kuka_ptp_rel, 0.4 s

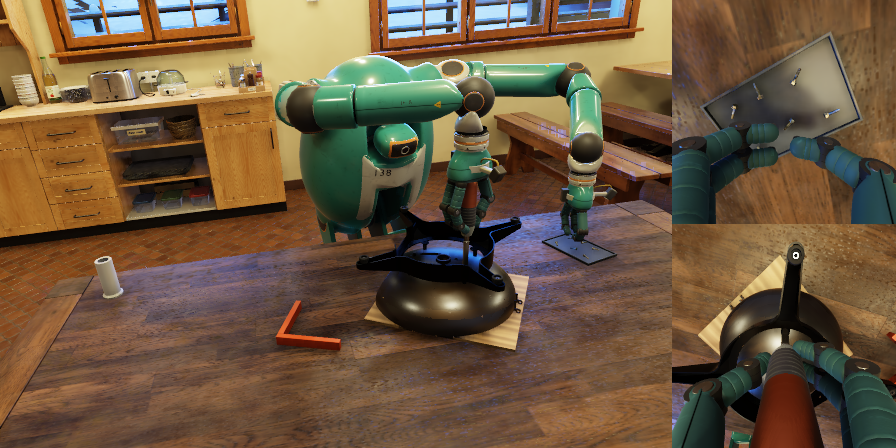R joints 109 43 -76 74 97 -92 140, 568 -91 219, 0 0 -100, 7 -100 0, 18, tips 0 -19 146, 12 16 146, -12 17 147. L joints 80 76 -79 102 -94 69 13, 468 322 35, -1 0 -100, 85 -53 -1, 9, tips 0 14 129, 12 -13 130, -12 -12 130. Torso joints 444. Base. Camera 1248 -638 614, -85 34 -41, 41 91 -8

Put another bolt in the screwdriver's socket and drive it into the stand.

R: PTP_REL {A1 -0.10, A2 0.39, A3 0.05, A4 0.51, A5 0.01, A6 0.02, A7 0.12}
R: GRIP(3.0)
L: GRIP(9.3)
